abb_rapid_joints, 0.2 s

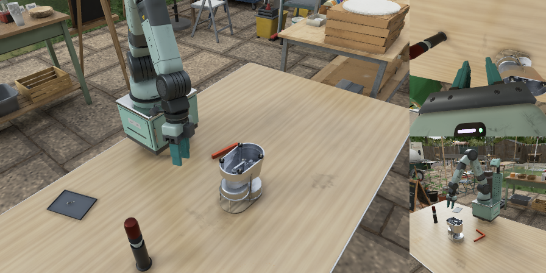R joints 27 17 2 133 -16 20 -27, 338 -207 241, 14 -16 -98, -27 94 -19, 36. Camera 862 -647 848, -54 57 -62, 75 66 -5
MoveAbsJ [26.8,16.8,2.2,132.8,-15.9,19.9,-26.9], vmax, fine, tool0;
g_MoveTo 36.1;

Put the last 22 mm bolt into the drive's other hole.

MoveAbsJ [46.3,17.6,10.7,132.9,-0.1,20.1,-40.3], vmax, fine, tool0;
